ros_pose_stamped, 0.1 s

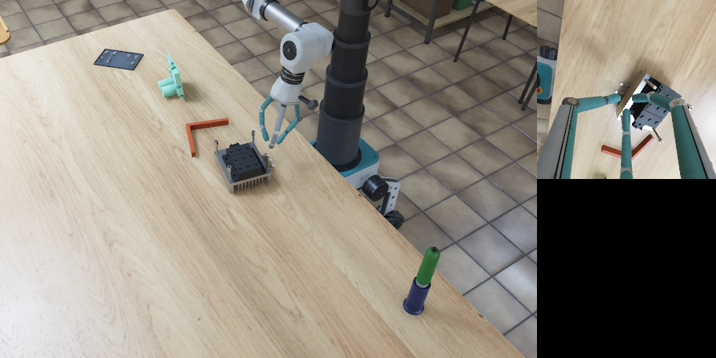R 449 227 95, 22 -5 -97, 96 -17 23, 23, tips 0 -19 199, 15 9 200, -15 9 200. Base. Camera 1088 1191 1141, -38 -58 -72, -84 54 1
pose: {position: {x: 0.4488, y: 0.2268, z: 0.0955}, orientation: {x: 0.760, y: 0.640, z: 0.070, w: 0.091}}
gripper: {position: 0.0231}
thumb: {thumb_x: 0.0000, thumb_y: -0.0187, thumb_z: 0.1994}
index: {index_x: 0.0153, index_y: 0.0086, index_z: 0.1996}
middle: {middle_x: -0.0153, middle_y: 0.0087, middle_z: 0.1996}
base: {forward: 0.0000, left: 0.0000, turn_left: 0.000}

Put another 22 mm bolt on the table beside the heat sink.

pose: {position: {x: 0.4646, y: 0.1917, z: 0.1261}, orientation: {x: 0.741, y: 0.663, z: 0.061, w: 0.088}}
thumb: {thumb_x: 0.0000, thumb_y: -0.0181, thumb_z: 0.1992}
index: {index_x: 0.0151, index_y: 0.0088, index_z: 0.1995}
middle: {middle_x: -0.0156, middle_y: 0.0088, middle_z: 0.1997}
